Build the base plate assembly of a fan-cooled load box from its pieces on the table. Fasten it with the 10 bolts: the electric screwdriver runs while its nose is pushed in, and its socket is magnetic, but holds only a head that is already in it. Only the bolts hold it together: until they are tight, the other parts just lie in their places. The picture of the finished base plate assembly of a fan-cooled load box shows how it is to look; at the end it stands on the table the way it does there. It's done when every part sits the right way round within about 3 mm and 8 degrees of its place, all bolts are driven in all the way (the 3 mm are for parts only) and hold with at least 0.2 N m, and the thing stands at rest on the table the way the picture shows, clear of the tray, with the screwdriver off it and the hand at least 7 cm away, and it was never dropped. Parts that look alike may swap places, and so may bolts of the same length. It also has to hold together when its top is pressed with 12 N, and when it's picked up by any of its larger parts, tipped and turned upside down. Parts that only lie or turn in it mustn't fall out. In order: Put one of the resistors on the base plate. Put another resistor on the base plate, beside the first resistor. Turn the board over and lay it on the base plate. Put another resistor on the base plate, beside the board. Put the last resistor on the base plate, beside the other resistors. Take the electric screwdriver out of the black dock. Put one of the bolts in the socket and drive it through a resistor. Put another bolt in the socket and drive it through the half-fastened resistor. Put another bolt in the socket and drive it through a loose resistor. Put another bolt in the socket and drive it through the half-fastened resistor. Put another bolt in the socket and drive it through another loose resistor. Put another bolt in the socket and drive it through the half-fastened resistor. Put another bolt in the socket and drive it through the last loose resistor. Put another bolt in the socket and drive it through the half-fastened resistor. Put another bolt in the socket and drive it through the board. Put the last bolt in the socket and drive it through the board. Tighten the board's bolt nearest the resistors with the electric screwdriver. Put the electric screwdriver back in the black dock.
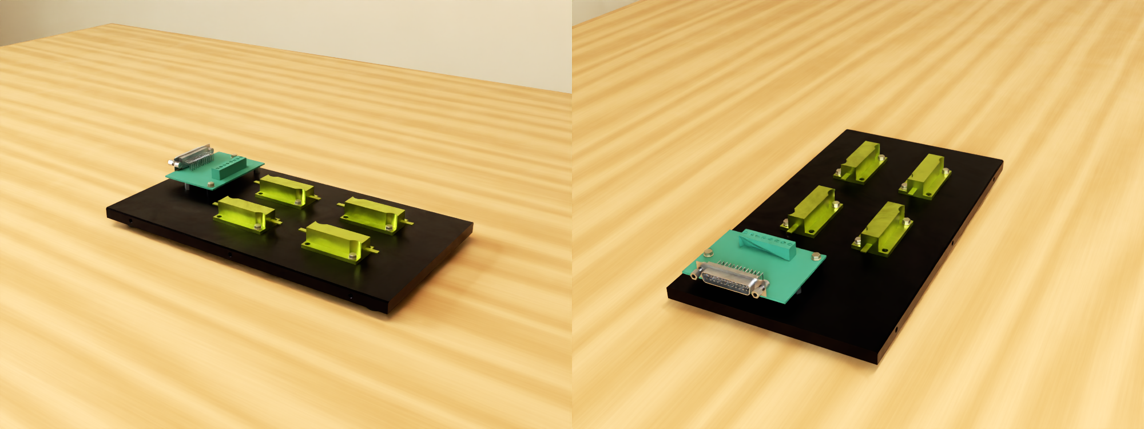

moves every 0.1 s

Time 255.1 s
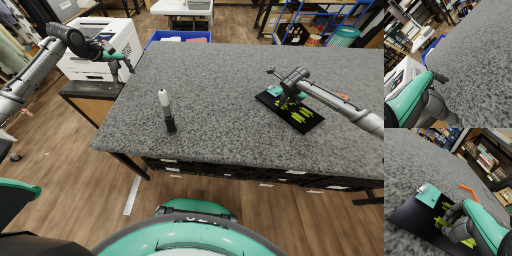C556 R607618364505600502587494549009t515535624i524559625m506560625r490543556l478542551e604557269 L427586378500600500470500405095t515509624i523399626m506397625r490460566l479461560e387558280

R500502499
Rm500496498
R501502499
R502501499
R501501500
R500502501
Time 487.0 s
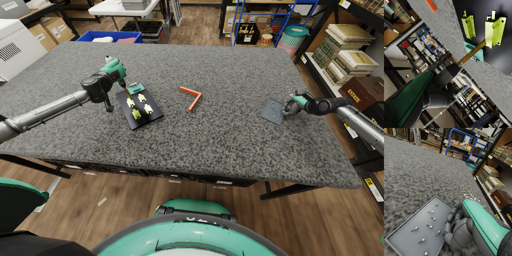C556 R611624357472595513541500591000t518538605i519556607m506543572r490540564l479539558e616562246 L409580388436509576423484438000t534436603i520461566m506462566r491467563l478469561e384551264

Ri500498499m500500497r500500497
R500501501i500499500m500500497r500500497l501501498 Li502493491l500492487
R500500501i500499500m500500497l500500498
Rt500501500i500499500m500500497r500500497l500500498
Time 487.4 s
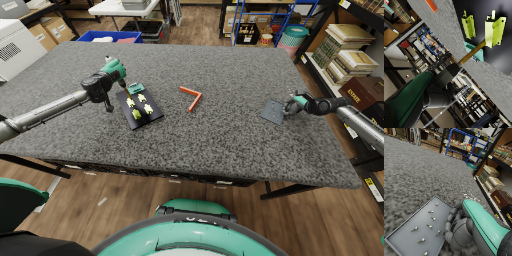C556 R611624357472595513541500591000t518539605i519555606m507544568r490540561l479540555e616562246 L409580388436509577423484438000t535436603i521461566m506462566r491467563l479469561e384551264

Rt500502500i500498500m500500497r500500497l500500498
Rm500500497l500501498 Lm499493492
Rm500501498r499501498
Rt500502499i501498499l500501499 Li500492491
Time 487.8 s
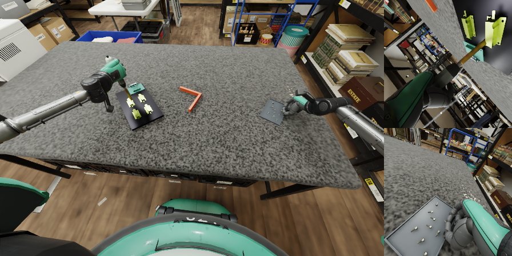C556 R611624357472595513541500591000t518540605i519554607m507544565r490541558l479540553e616562246 L409580388436509577423484438000t535436603i521461566m505462567r491467563l479469561e383551264

Rm500501499l500501499
Rr500502499
R499499500t500502499i500498499 Lr499493489
R500499500
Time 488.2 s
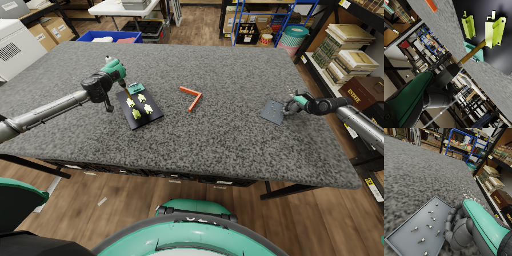C556 R611623357472595513541500591000t518540605i520554607m507545564r490543557l478541552e616562246 L409580388436509577423484438000t535436603i520461566m505462567r491467563l479469561e383551264

R500499501
R500499501
Lm500493492
R499497501
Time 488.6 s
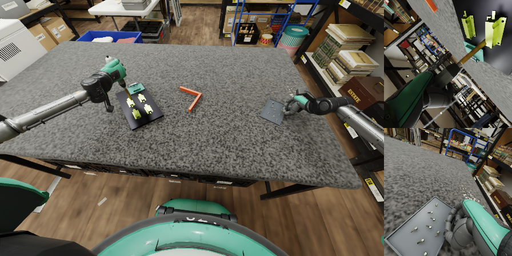C556 R611623357472595513541500591000t518540605i519554607m507545564r490543557l478541552e616562245 L409580388436509577423484438000t535436603i520461566m505462567r491467563l479469561e383551264

R499496501 Ll499492488
R500493501
R500490500 Lm501493491
R500490500
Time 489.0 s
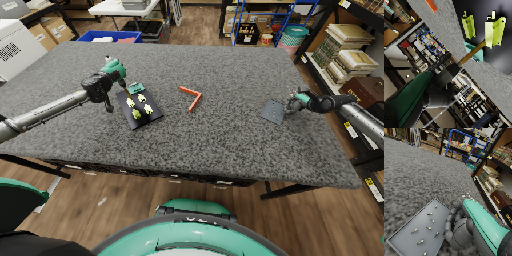C556 R611620357472595513541500591000t518540605i519554607m507545564r490543557l478541552e617561245 L409580388436509576423484438000t535436603i520461566m506462567r491467563l478469561e383551264

hold
hold
hold
hold
R499500501 Li502493491l500492488
Lm500493492
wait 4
Li500492491m499493492
Ri500497499
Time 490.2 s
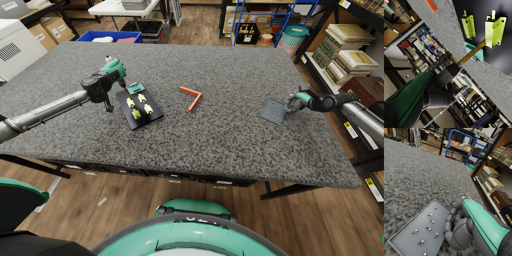C556 R611619357472595513541500591000t518540605i519554607m507545564r490543557l478541552e617561245 L409580388436509577423484438000t535436603i521461566m506462567r491467563l479469561e383551264

R499496500500500501500t500503499m500500499l500500499 L500505500
R496491500501500502500r500500499 L500503499
R491484499502499506500 L501501499
R483478498503499510500i501497498m500500499 L501498499
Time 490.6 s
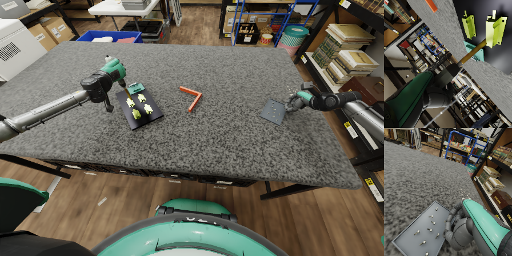C557 R609620354468594514540500591000t518540605i519553607m507545563r490543557l478541551e617564240 L409584384436509576424484438000t535436603i520461566m505462567r491467563l479469561e383556260

R475473497505498516500 L501492499
R467471496507497520500t501504499 L502486499
R461473495509497525500 L507475499501501501500m500493491
R456478494510497528500i500496498 L514469497500503500500
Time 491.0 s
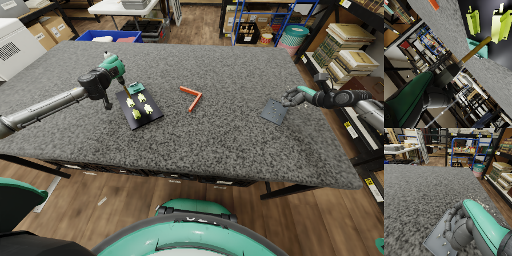C557 R596609352445581520537502593000t518541606i519554607m507545563r490543556l478541551e620563235 L410579383436507577424483438000t535436603i520461566m505462567r491467563l479469561e382554259

R451487493511496530500t500503498 L522466495500505500500
R448492494511496531500 L528465494500506500500r500492490
R449494495511496532500 L535466493500508500500m501493491
R450492495511497532500 L541468492500509499500
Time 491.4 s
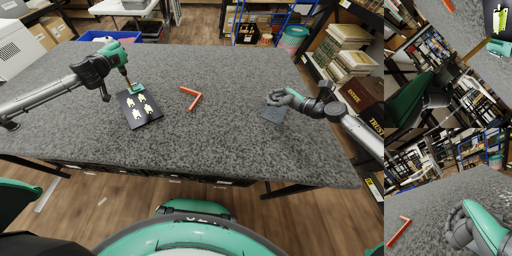C557 R574603350416548526531502595000t518541606i519553607m507545563r490543556l478541551e615572231 L421565382443506582419483444000t535436603i520461566m505462567r491467563l479469561e381550260

R451488494511497532500 L545470491500510499500
R451483493511497531500 L548472491499510499500
R450481494511496530500 L550475490499510500500
R448482495510496528500e446536501 L550477489500510500500r499493490
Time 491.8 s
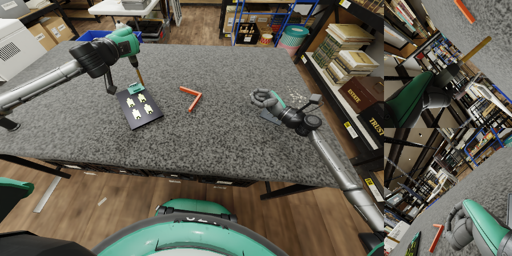C557 R555595348404505526526500596000t518541606i519553607m507545563r490543556l478541551e598590228 L440554378454507589412483456000t535436603i520461566m506462567r491467563l479469561e384550265

R449486498509495524500 L551477489500511500500m499493492
R453490500507494519500 L551476490500511499500i501493490
R460493502504493512500 L552479490499511499500e515499522
R468495502502493507500 L552482490499511499500
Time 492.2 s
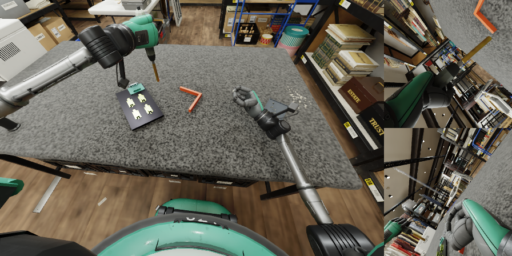C557 R536590348404477518519497598000t518541606i519553607m507545563r490543556l478541551e580599231 L462546375468507594406484469000t535436603i520461566m505462567r491467563l479469561e389551273

R477496502501495503500 L553485490500511500500l499492488
R485499501500497501500 L553489490500511500500
R492499501 L553491489500511499500
R497500500500499499500 L552493489499512499500
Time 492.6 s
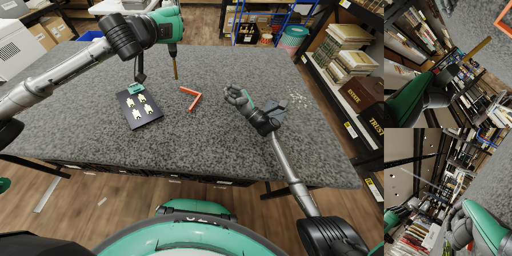C557 R529589348404474513514497599000t518541606i519553607m507545563r490543556l478541551e577599234 L483541371482506598403484483000t535436603i520461566m505462567r491467563l479469561e398552282

L552494488499512500500
L552494488500512500500
L553495489500511500500
L553495491500511499500r499493489
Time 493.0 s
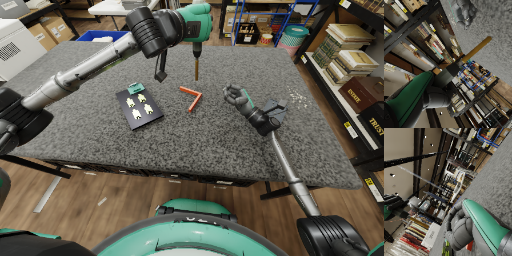C557 R529589348404475512513497599000t518541606i519553607m507545563r490543556l478541551e577599235 L505539367498506600401484499000t535436603i520461566m505462567r491467563l479469561e408553289

L553497492499511499500
L550500492499511500500i501492491
L543504493499510500500e524496512
L533508495500508500500
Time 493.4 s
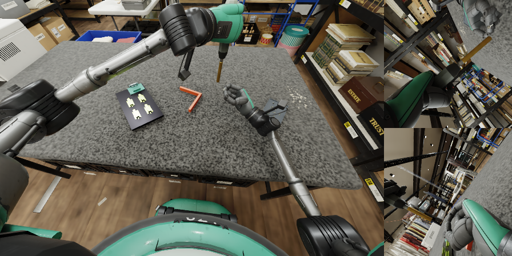C557 R529589348404475512513497599000t518541606i519553607m507545563r490543556l478541551e577599234 L526539364512506599402484513000t535436603i520461566m505462567r491467563l479469561e420553296

L520512497500505500500
L511514498499503500500m500493491
L504512499
L501508500
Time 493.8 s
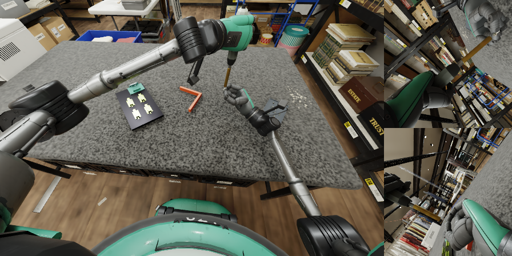C557 R529589348404475512513497599000t518541606i519553607m507545563r490543556l478541551e577599234 L532544363517506598403484518000t535436603i520461566m505462566r491467563l479469561e424555296

hold
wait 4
Lr499492490
hold
Rt500503499
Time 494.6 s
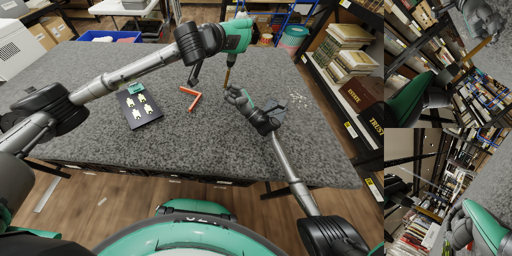C557 R529589348404475512513497599000t518541606i519553607m507545563r490543556l478541551e577599234 L532545363517507598403484518000t535436603i520461566m505462566r491467563l479469561e424556296

hold
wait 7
Lm501493492
hold
R500499499500502500500 Ll500492487
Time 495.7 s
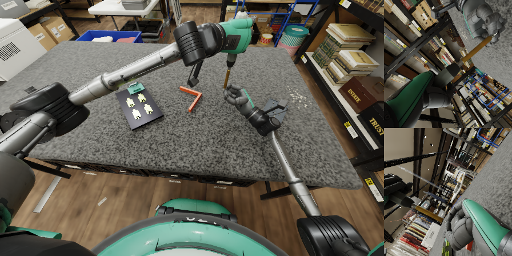C557 R529589348404475512513497599000t518541606i519553607m507545563r490543556l478541551e577599234 L532545363517507598403484518000t535436603i520461566m506462566r491467563l479469561e424556296

R499498499500509500500 Lm500493492
R499497498500514500500e491506481
R499497497500511500500
R499496498
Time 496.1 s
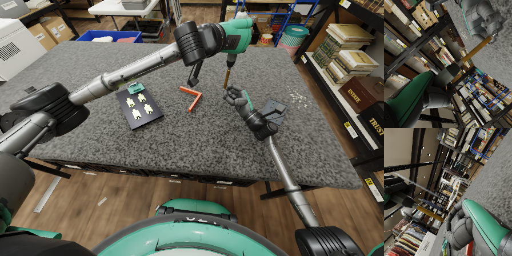C557 R529588348407475526527497596000t518541606i519553607m507545563r490543556l478541551e575601229 L532545363517506598403484518000t535436603i520461566m506462566r491467563l479469561e424556296

Li500492491
R500498500 Lm499493492l499492488
hold
Ri501496497
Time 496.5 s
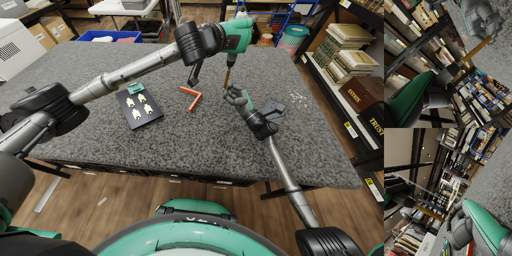C557 R529587348407475526527497596000t518541606i519553607m507545563r490543556l478541551e575601229 L532545363517507598403484518000t534436603i520461566m505462567r491467563l479469561e423556296

hold
hold
Li501492491
hold
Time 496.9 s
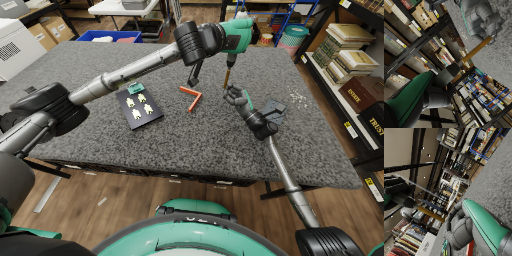C557 R529587348407475526527497596000t518541606i519553607m507545563r490543556l478541551e575601229 L532545363517507598403484518000t534436603i520461566m505462567r491467563l479469561e424556296

R500499500
R500499501
Lm500493492
R499499500500502500500
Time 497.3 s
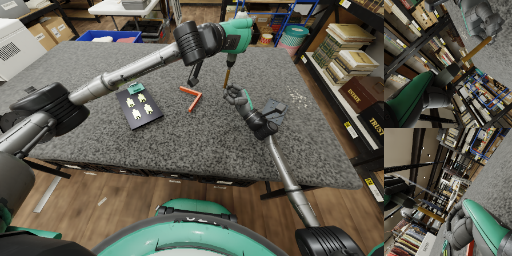C557 R529587348407475526527497596000t518541606i519553607m507545563r490543556l478541551e575601229 L532545363517507598403484518000t534436603i520461566m505462567r491467563l479469561e423556296

R499500498
R499500497500503500500
R500500498500503500500
R501500499
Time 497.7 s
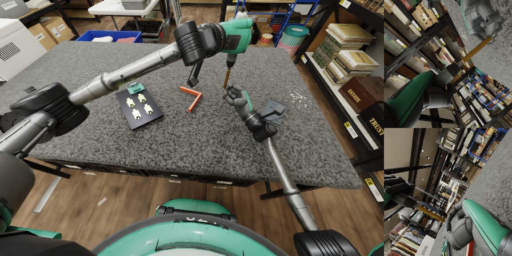C557 R528587348408475529531497595000t518541606i519553607m507545563r490543556l478541551e574602227 L532545363517507598403484518000t534436603i520461566m505462567r491467563l479469561e424556296

R501500500500502500500
R501500501500503500500 Li502492491
R500499501500503500500
R499499501500502500500
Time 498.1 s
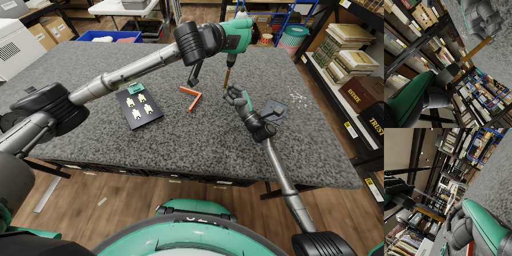C557 R529587348409475533534497594000t518541606i519553607m507545563r490543556l478541551e572602227 L532545363517507598403484518000t535436603i521461566m505462567r491467563l479469561e424556296

R499500500500502500500
R499500499500503500500
R499500498500503500500 Li501492491m501493491
R499499498500503500500
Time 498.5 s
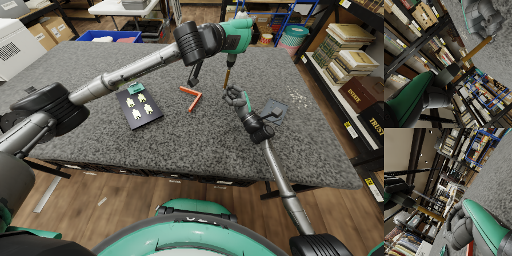C557 R528587348410475536538497593000t518541606i519553607m507545563r490543556l478541551e571602225 L532545363517507598403484518000t535436603i521461566m506462567r491467563l479469561e424556296

R500499498 Li500492491
R501499499500502500500
Lm500493492
R500500500
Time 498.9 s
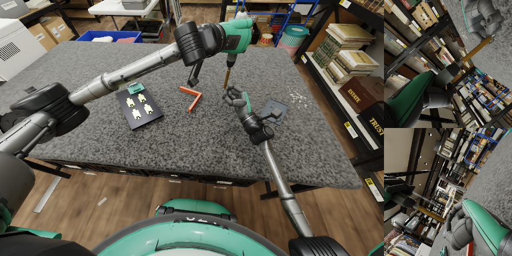C557 R529587348411475538540497592000t518541606i519553607m507545563r490543556l478541551e570603224 L532545363517507598403484518000t535436603i520461566m506462566r491467563l479469561e424556296

R499501500
R499502500 Lm499493492r500493489
R500502500
hold
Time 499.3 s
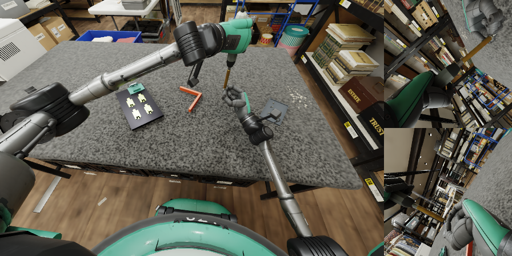C557 R529588348411475538540497592000t518541606i519553607m507545563r490543556l478541551e569603224 L532545363517507598403484518000t535436603i520461566m505462567r491467563l479469561e424556296

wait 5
R500500500 Lr499493490
R501501500
hold
hold
hold
Li501493491
hold
Lm500493491
R499500499
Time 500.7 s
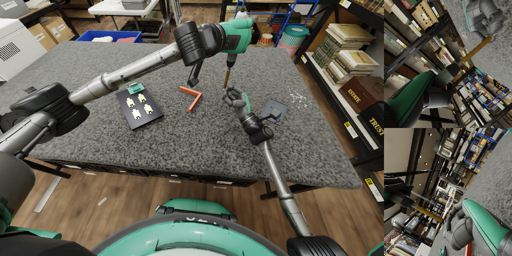C557 R529589348411475538540497592000t518541606i519553607m507545563r490543556l478541551e569603224 L532545363517507598403484518000t535436603i520461566m505462567r491467563l479469561e424556296

R499502499
R499504499
R500505500
R499504500
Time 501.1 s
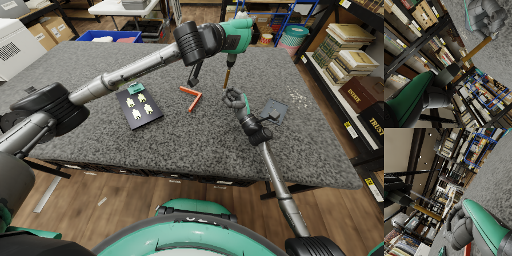C557 R529590348411475538540497592000t518541606i519553607m507545563r490543556l478541551e568603224 L532545363517507598403484518000t535436603i520461566m505462566r491467563l479469561e424556296

hold
hold
R501500499
hold
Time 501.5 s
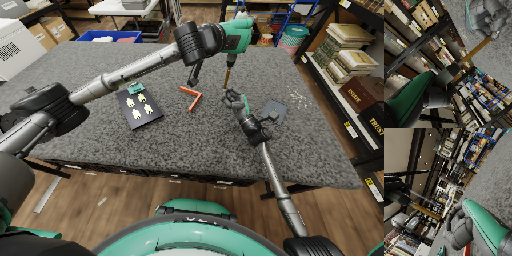C557 R528591348411475538540497592000t518541606i519553607m507545563r490543556l478541551e567603224 L532545363517507598403484518000t535436603i520461566m505462566r491467563l479469561e424556296

hold
hold
Rt501503498
hold
hold
Lm501493492
hold
hold
hold
Lm500493492
hold
hold
Lm499493492
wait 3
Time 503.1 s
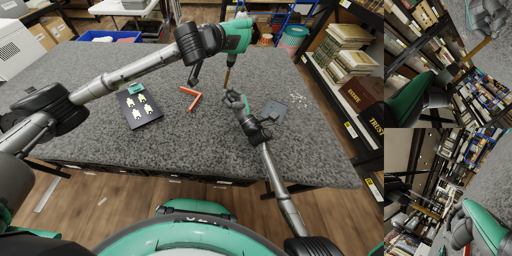C557 R529591348411475538540497592000t519541606i519553607m507545563r490543556l478541551e567603224 L532545363517507598403484518000t535436603i520461566m505462567r491467563l479469561e424556296

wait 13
Rt500503499
Lm500493491
hold
hold
hold
hold
hold
hold
hold
Lr499493490
